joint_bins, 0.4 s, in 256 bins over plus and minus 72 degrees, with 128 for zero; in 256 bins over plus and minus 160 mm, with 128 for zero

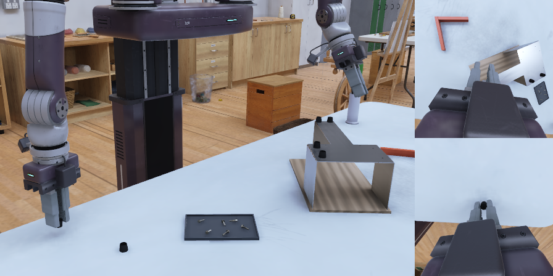R joints 61 80 8 82 -1 10 -76, 252 -539 805, 0 0 -100, 28 -96 0, 15. L joints 11 25 56 91 -21 -23 25, 471 233 972, 51 -5 -86, 20 -97 17, 19. Torso joints 869. Base. Camera 1001 -878 1231, -67 67 -32, 71 71 1

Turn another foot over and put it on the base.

115 114 138 151 122 109 137 1 139 161 84 143 32 102 218 79 136 128 128 128
